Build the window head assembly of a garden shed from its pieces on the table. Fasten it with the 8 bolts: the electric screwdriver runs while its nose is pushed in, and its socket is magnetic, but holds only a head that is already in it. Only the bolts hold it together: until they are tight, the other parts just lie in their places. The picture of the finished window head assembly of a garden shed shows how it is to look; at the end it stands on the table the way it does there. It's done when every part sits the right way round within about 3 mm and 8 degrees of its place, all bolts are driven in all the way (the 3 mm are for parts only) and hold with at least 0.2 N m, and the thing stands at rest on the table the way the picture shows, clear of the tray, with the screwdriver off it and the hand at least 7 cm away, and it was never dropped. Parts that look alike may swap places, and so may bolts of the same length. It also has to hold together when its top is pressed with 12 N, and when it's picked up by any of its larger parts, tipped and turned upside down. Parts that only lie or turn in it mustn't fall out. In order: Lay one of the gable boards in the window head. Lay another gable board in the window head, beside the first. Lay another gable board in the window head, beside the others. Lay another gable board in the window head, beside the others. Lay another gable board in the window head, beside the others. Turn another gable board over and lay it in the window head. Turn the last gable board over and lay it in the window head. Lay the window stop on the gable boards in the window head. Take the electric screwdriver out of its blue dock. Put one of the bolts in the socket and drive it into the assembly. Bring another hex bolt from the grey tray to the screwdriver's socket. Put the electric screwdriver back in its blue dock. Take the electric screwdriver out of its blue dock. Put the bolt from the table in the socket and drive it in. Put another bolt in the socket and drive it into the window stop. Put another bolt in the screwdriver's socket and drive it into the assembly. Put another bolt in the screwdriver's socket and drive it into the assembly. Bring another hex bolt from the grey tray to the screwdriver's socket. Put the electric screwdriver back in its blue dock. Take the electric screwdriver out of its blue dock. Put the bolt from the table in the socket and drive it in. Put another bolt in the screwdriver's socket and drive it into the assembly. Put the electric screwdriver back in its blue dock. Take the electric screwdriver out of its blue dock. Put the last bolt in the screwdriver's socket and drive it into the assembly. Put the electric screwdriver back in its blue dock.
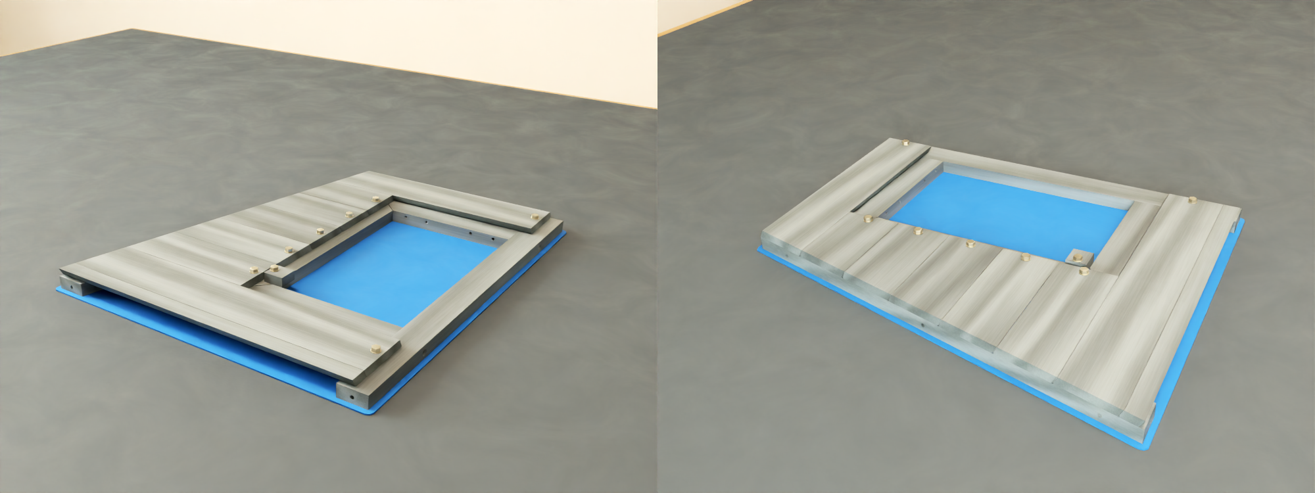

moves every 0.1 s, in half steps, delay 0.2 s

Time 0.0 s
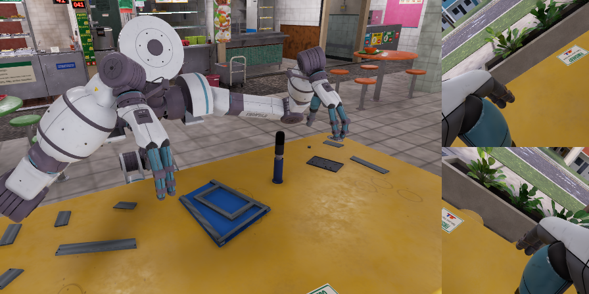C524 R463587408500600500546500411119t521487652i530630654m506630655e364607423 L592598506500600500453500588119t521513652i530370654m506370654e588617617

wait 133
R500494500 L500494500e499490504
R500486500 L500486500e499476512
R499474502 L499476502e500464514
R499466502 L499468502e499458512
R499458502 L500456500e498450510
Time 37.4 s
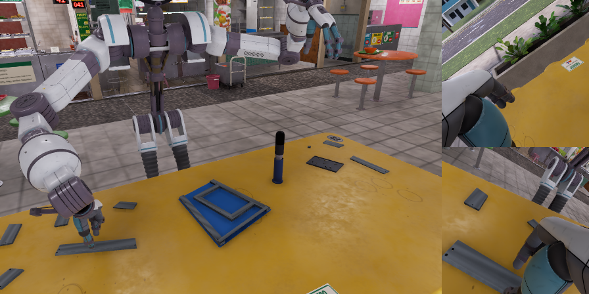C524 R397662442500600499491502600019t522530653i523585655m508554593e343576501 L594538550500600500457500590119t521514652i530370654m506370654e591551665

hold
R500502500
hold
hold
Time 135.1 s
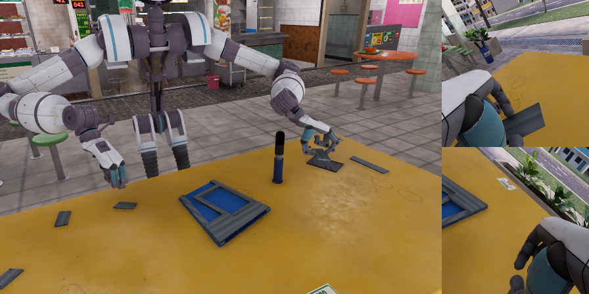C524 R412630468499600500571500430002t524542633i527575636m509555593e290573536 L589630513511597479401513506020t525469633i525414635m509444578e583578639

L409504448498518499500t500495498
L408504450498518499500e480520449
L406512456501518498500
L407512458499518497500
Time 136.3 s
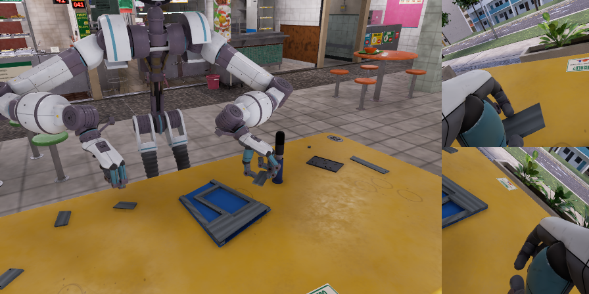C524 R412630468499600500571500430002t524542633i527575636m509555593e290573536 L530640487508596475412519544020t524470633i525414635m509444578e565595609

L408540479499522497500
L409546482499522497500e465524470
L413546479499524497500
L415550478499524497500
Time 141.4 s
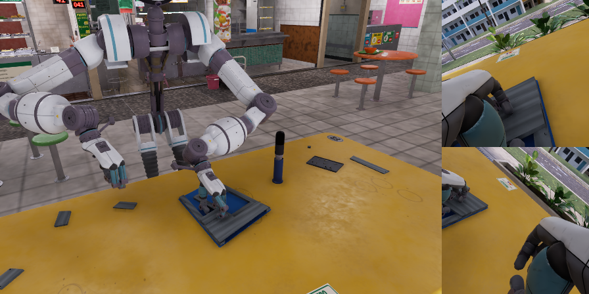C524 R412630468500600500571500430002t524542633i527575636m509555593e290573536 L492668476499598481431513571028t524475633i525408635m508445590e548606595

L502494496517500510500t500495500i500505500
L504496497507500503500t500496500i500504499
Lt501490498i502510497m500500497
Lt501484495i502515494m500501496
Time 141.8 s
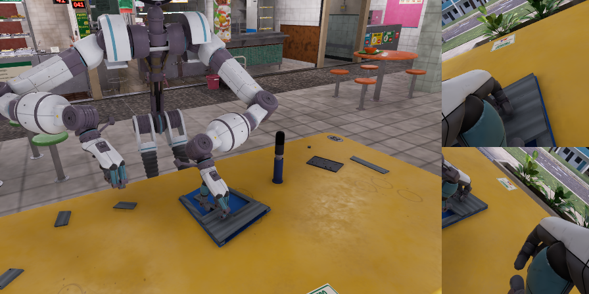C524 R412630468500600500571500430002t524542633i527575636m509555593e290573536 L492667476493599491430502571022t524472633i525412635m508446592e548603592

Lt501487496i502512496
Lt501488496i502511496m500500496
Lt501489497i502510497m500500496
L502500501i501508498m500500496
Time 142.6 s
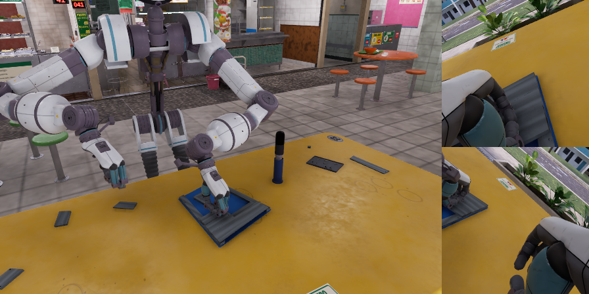C524 R412630468500600500571500430002t524542633i527575636m509555593e290573536 L492667476493599490430502571000t526450629i528433630m509446582e548603592

L500508500m500499510
Lm500499504
L500502500
hold
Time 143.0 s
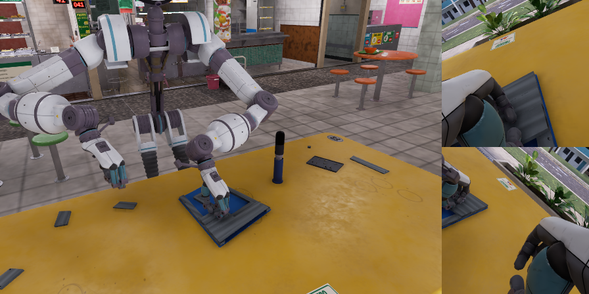C524 R412630468500600500571500430002t524542633i527575636m509555593e290573536 L492668476493599491430502571002t524458633i527425635m509446592e548604592

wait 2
L500502500
L501506498
L501512498
L501514498
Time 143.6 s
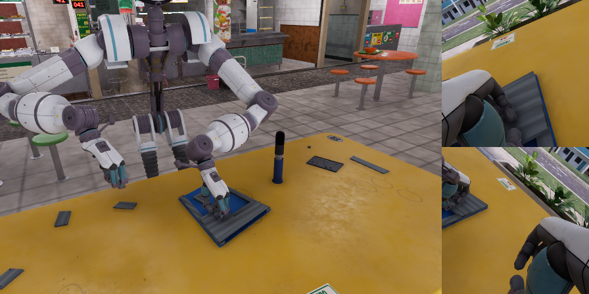C524 R412630468500600500571500430002t524542633i527575636m509555593e290573536 L492668476493599490430502571003t524459633i527425635m509446592e548604592

hold
L500510500
Lt500500501
L500508500
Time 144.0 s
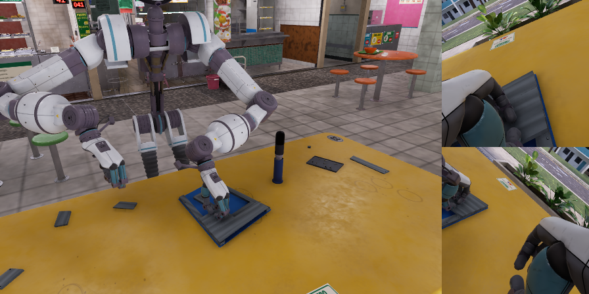C524 R412630468500600500571500430002t524542633i527575636m509555593e290573536 L492669476493599490430502571002t524458633i527425635m509446592e548604592

L498506499
L502506496
L506506496
L506506501
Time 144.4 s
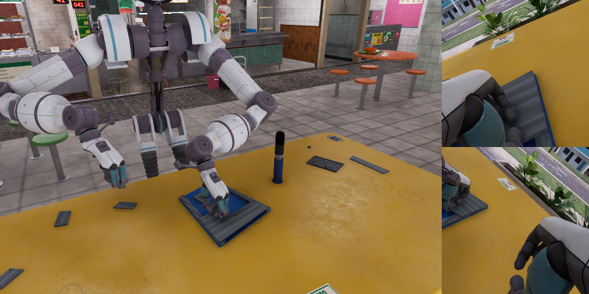C524 R412630468500600500571500430002t524542633i527575636m509555593e290573536 L492669476493599490430502571002t524458633i527425635m509446592e547604592

L504506506
L501506503
L499508497
hold
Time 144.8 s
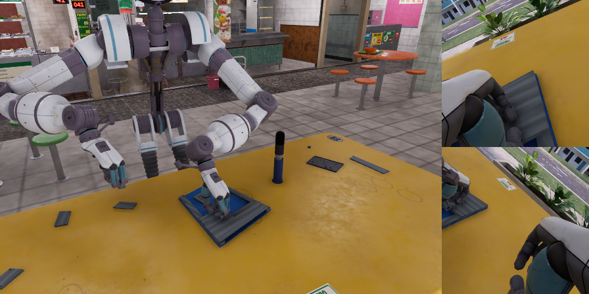C524 R412630468500600500571500430002t524542633i527575636m509555593e290573536 L492669476493599490430502571002t524458633i527425635m509446592e548604593

hold
hold
hold
Le405626570
L503506499
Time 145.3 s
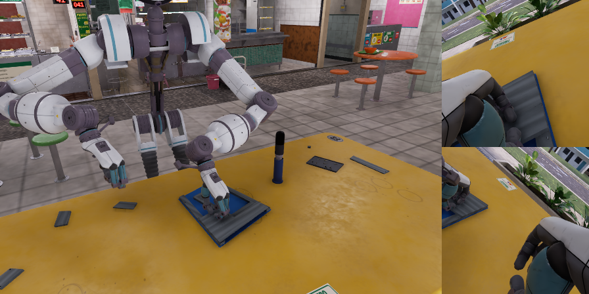C524 R412630468500600500571500430002t524542633i527575636m509555593e290573536 L492669476493599490430502571002t524458633i527425635m509446592e548604592

L508502506
L511492505
L517480501
L531470506
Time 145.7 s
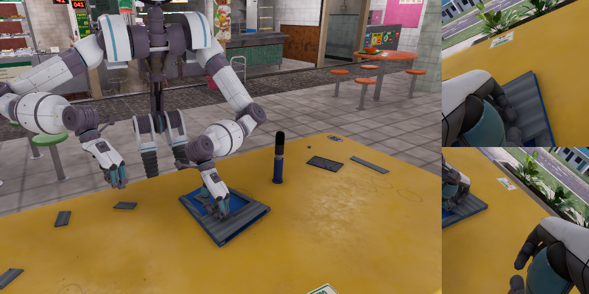C524 R412630468500600500571500430002t524542633i527575636m509555593e290573536 L492668476493599491430501571002t524458633i527425636m509446592e536620601

L544462510
L551464513e538480518
L542476513
L527486508
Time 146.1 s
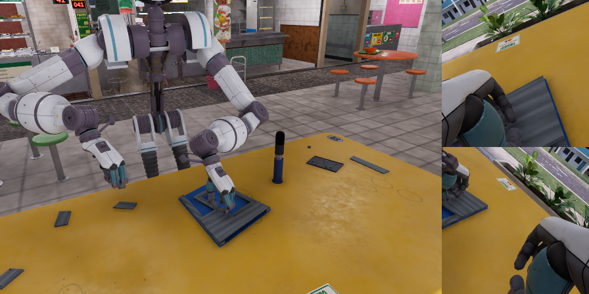C524 R412630468500600500571500430002t524542633i527575636m509555593e290573536 L501661478493599490430502571002t524458634i527425636m509446592e543617604

hold
L502498501
L500500500
hold
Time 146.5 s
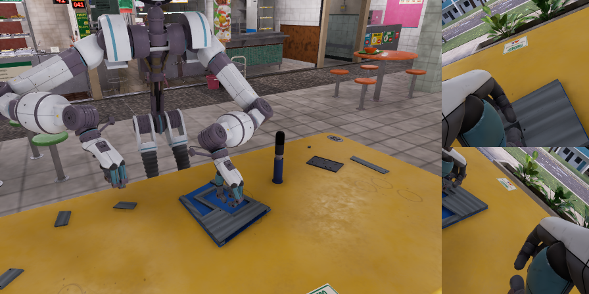C524 R412630468500600500571500430002t524542633i527575636m509555593e290573536 L504659479493599490430502571002t524458633i526425636m509446592e545615606

hold
hold
hold
hold
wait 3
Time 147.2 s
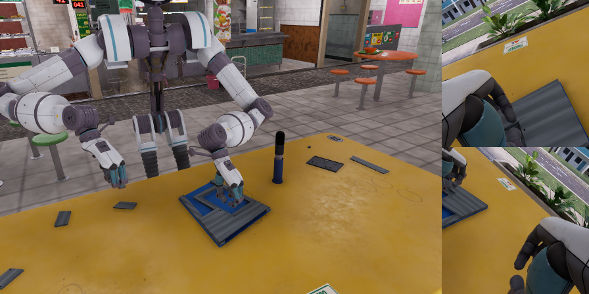C524 R412630468500600500571500430002t524542633i527575636m509555593e290573536 L504659479493599491430502571002t524458633i526425636m509446592e545615606

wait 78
Rt500499500i500501500
R496502500500502500500t500495500i499505500 L500496500
R491502500501506498500t500492500i499508499 L502488501
R483506503499514497500t501489501i499510499 L501472503
R475510506499524497500t501488502i499511500 L505458504500502500500
R468512507499530497500t500491500i499509500 L518440513501510498500e535470505
R463514507499534497500 L535426525502518496500
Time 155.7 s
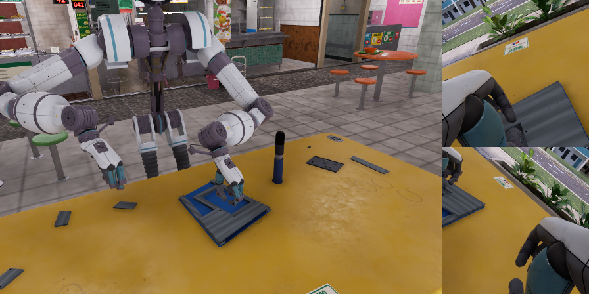C524 R409631468501600500565499424016t524533634i526584635m509555593e287572539 L505655480493599491430502571002t524458634i527425636m509446592e546614605

R463514509498536499500 L549420536504522497500
R463514509498538499500 L556428544504522497500
R462510511497538496500 L563428545504520497500e570446548
R458512509499536497500 L566434547504520497500
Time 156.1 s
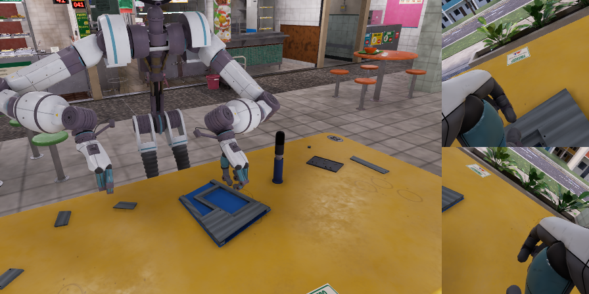C524 R401634470503600499544498410027t524526633i525591635m509555593e283570544 L513639486495600493440503580002t524458634i526425636m509446592e559605612

R458514509498536499500 L568434548503520499500
R456512508498536499500 L568436552503518499500
R455510510498536499500 L571436556503518499500e556436568
R455510510498538499500 L573440556503518499500
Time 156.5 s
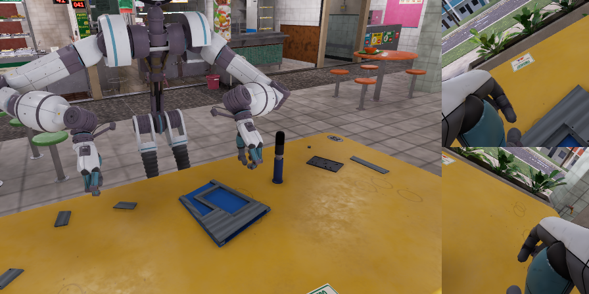C524 R391637472505600496514496401027t524526633i525591635m509555593e280567548 L529623498496600495453503588002t524458634i526425636m509446592e572593625

R457512511498538499500 L574444555503518499500
R459514512499536497500 L571446551503518499500
R457514511501536498500 L573446552504518497500
R457512511500538500500e497504507 L574448555504518497500
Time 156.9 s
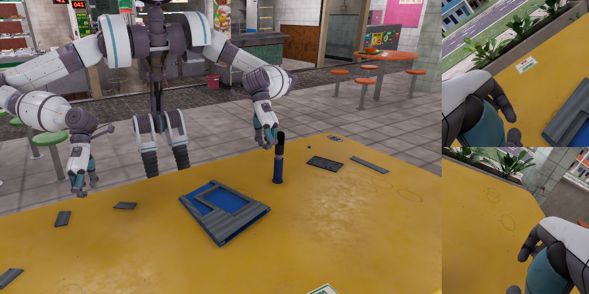C524 R383639474506600494489495401027t524526633i525591635m509555593e277566551 L543612508497600497464502593002t524458634i526425636m509446592e582580641

R457512511498538499500 L574448555503518499500
R457512511498536499500 L574446555503520499500
R457514511500536500500 L567450549503518499500
R458514509500538500500 L559454543503516499500
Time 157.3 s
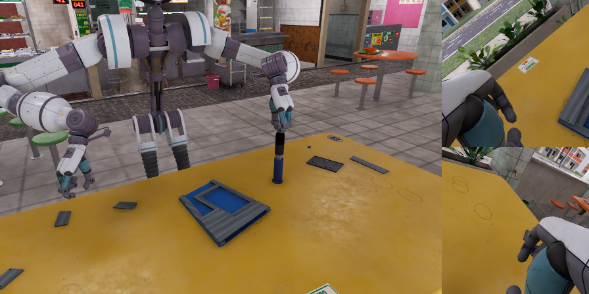C524 R374641476507599491462495408027t524526633i525591635m509555593e276566553 L558601520499600499478501598002t524458634i526425636m509446592e588566657

R461516508501538498500 L545466532503512499500
R463518509501538498500 L530476521501508498500
R463516507500538500500 L517486510
R465518508500536500500 L510492507502502501500
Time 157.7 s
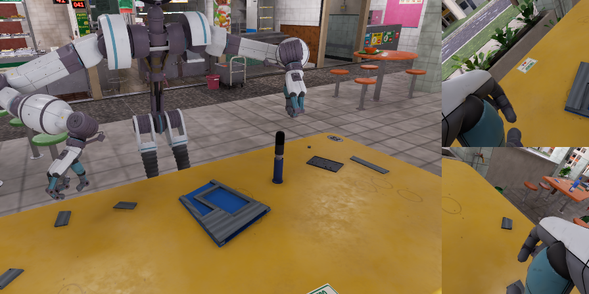C524 R365644478507599489438496422027t524526633i525591635m509555593e277570556 L570592529501600500489500599002t524458634i526425636m509446592e589557666

R468518507500536500500e509534509 L505496503
R470518508499538497500 Le502492501
R472520507499538497500 L500500500500500500500
R476522504501536498500
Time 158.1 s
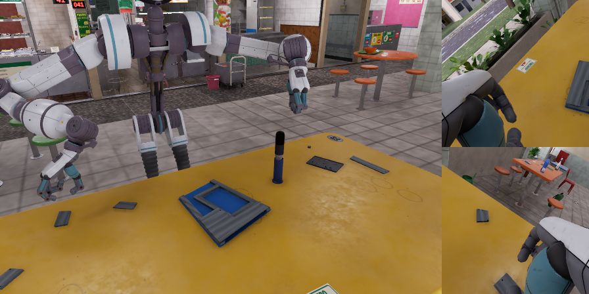C524 R357648480505599486416497445027t524526633i525591635m509555593e278577558 L571591530501600501490499600002t524458634i526425636m509446592e590555667

R480528504500536500500
R482534505498534499500
R488538503500524500500
R493536501500512500500
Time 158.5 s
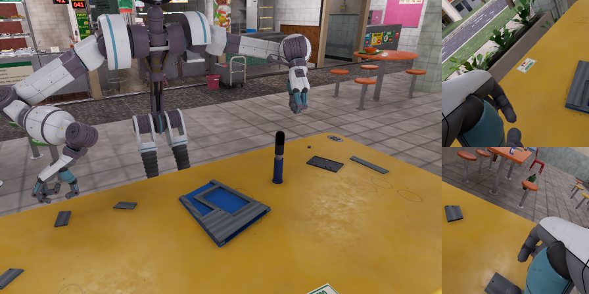C524 R352653480504599484406498466027t524526633i525591635m509555593e283588562 L571590530501600501490499600002t524458634i526425636m509446592e590555667

R498526499
R500516500e504504497
hold
R500502500
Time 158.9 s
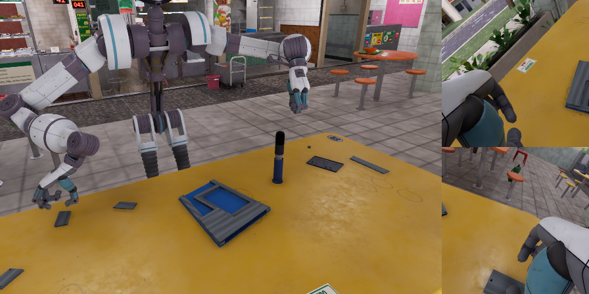C524 R351660481503599484403498475027t524526633i525591635m509555593e285592563 L571590530501600501490499600002t524458634i526425636m509446592e590555667

hold
hold
hold
hold
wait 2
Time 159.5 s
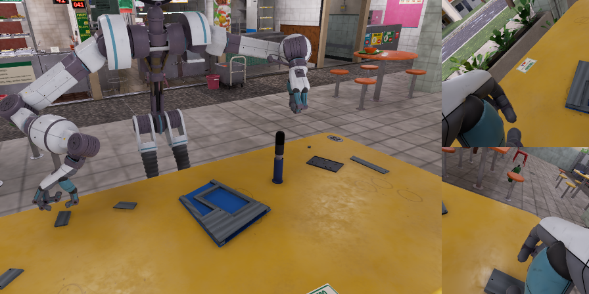C524 R351660481503599484403498474027t524526633i525591635m509555593e285592563 L571590530501600501490499600002t524458634i526425636m509446592e590555667

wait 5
R500504500
R502512501
R503522499
R501534498
R499542497
R500542500
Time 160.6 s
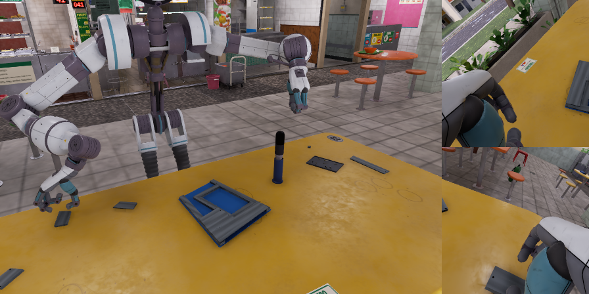C524 R351664480503599484403498474027t524526633i525591635m509555593e286595563 L571590530501600501490499600002t524458634i526425636m509446592e590555667

R500534500
R500522500500500500500
R500512500e501500498
R500504500
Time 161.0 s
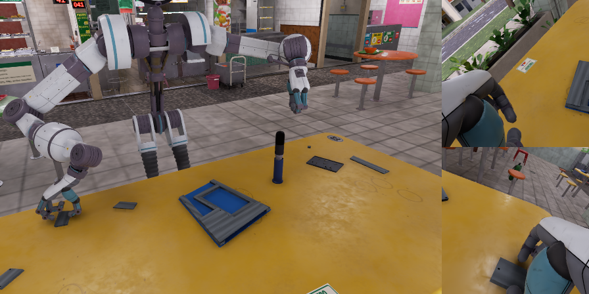C524 R351672480502599484403498474027t524526633i525591635m509555593e288598565 L571590530501600501490499600002t524458634i526425636m509446592e590555667

hold
hold
hold
hold
R500502500
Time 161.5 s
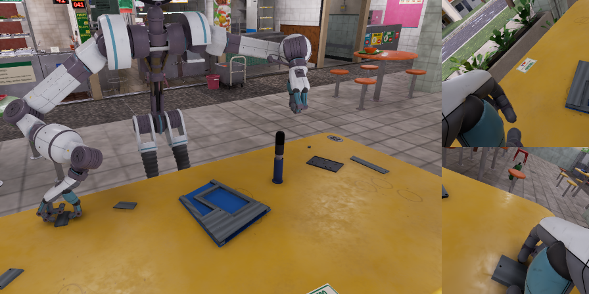C524 R351673480503599484403498474027t524526633i525591635m509555593e288598564 L571590530501600501490499600002t524458634i526425636m509446592e590555667

R502508501
R502512501
R500514500
R499512502t501498501
R499510502
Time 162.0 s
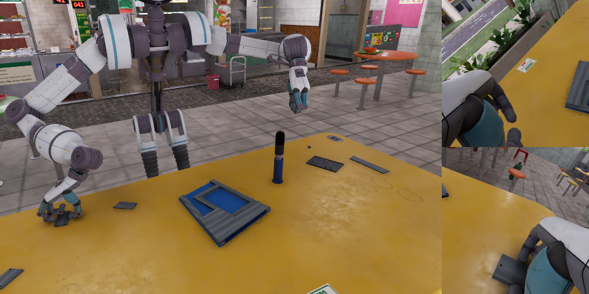C524 R351673480503599484403499474026t524526632i525591634m509555593e288598565 L572590531501600501490500600002t524458634i526425636m509446592e590555667

R500508500
Rt500498502
R500506500i499500501
Rt500498503
R500506500t500502501i500497501
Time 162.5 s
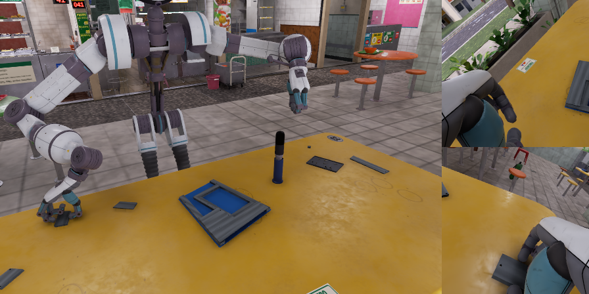C524 R351673480503599484403499474026t524526633i525591635m509555593e288598565 L572590530501600501490499600002t524458634i526425636m509446592e590555667

Rt500501500i500499500
R500506500t501504500i501495499m500500497
Rt501507499i501493498m500499496
Ri501493498
Rt501507499m500500496
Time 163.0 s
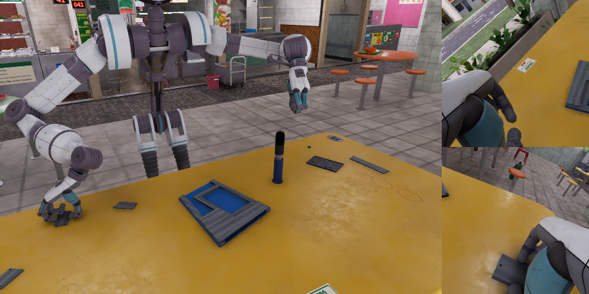C524 R352673480503599484403499474023t524527633i525587634m509555591e288598565 L572590530501600501490499600002t524458634i526425636m509446592e590555667

Rm500500496
Rt500507498i500495499m500500496
Rt500508498m500500496
Rm500500496
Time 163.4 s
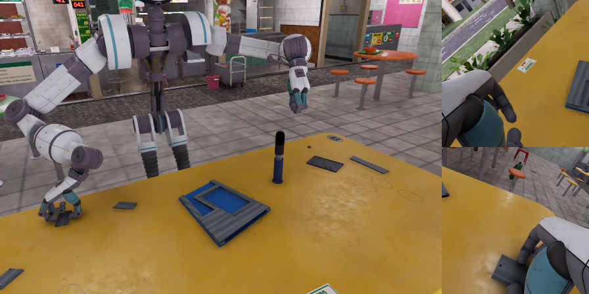C524 R352673480503599484403499474021t524529633i525586634m509554586e288598565 L572590530501600501490500600002t524458634i526425636m509446592e590555667

Rm500500496
Rm500500496
Rm500501497
hold
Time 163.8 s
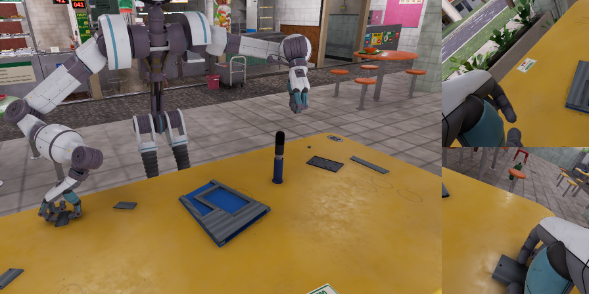C524 R352673480503599484403498474020t524529633i525586634m509554581e288598565 L572590530501600501490499600002t524458634i526425636m509446592e590555667

Rm500501499
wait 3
R497504501
R496498500
R496482498i501495500
R499460497500498500500
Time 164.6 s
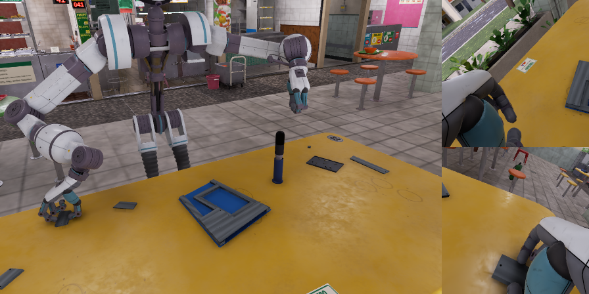C524 R352673480502599484403498474021t524530633i525586634m509555579e288598565 L572590530501600501490499600002t524458634i526425636m509446592e590555667

R516452499498488499500i501493498
R535454501497476501500t500507499
R547466502497468501500e491474482
R552478502496464500500
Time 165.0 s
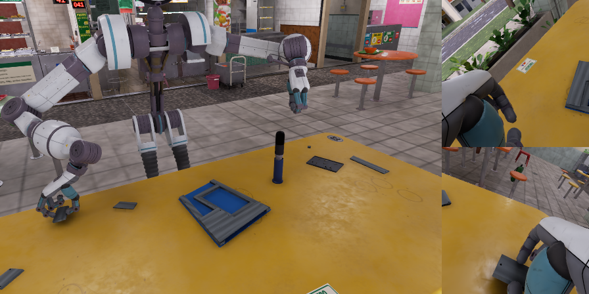C524 R355664480504599483406498465019t524531633i525586635m509555579e286594563 L571590530501600501490499600002t524458634i526425636m509446592e590555667

R556486504496462500500t500506498
R564488506496464500500
R573486505496464500500
R581486503496464500500e516510481
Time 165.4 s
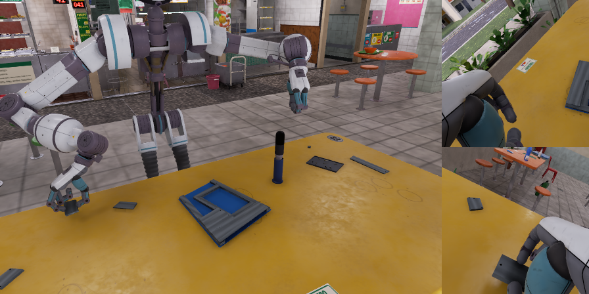C524 R365660481507598482417496444019t524531633i525586635m509555579e285591560 L571590530501600501490499600002t524458634i526425636m509446592e590555667

R583488502496464500500
R583490502496464500500
R585492503496466500500
R589494504496466498500e530524483
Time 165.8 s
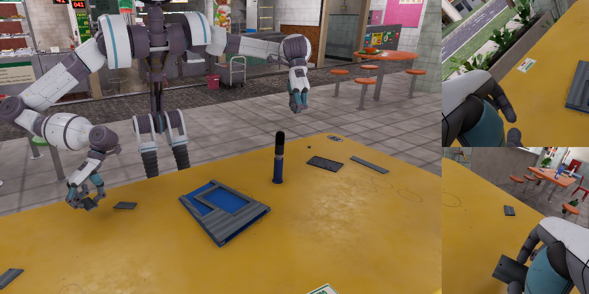C524 R383657481510598481435492424019t524531633i525586635m509555579e290595556 L572590530501600501490499600002t524458634i526425636m509446592e590555667

R590496505496466498500
R593496504496466498500
R591500503496466498500e536526479
R590498502496466500500
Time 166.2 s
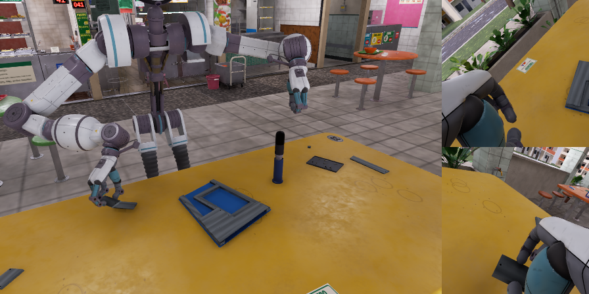C524 R402656482515597482456490411019t524531633i525586635m509555579e298602552 L571590530501600501490499600002t524458634i526425636m509446592e590555667

R590496502496466500500
R591496503496466498500e540520477
R590498505496466498500
R589500504496466498500
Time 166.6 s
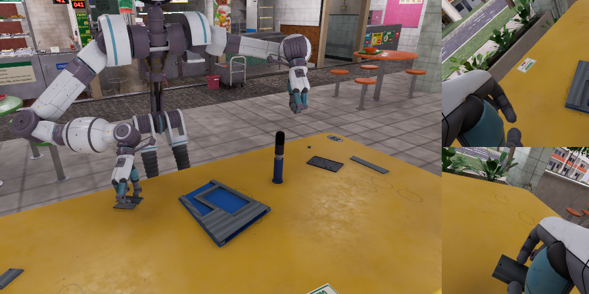C524 R422655483518597483480487403019t524531633i525586635m509555579e307607547 L571590530501600501490499600002t524458634i526425636m509446592e590555667

R590500502496466498500e541514473
R590502501496466498500
R589502500497466501500
R586500501497466501500
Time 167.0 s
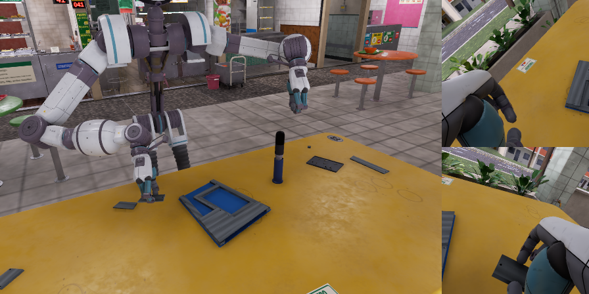C524 R445655484522597486509483402019t524531633i525586635m509555579e316611541 L571590530501600501490499600002t524458634i526425636m509446592e590555667

R584500500496464498500e538498467
R581504503496464498500
R574508502496464498500
R570514502496462498500
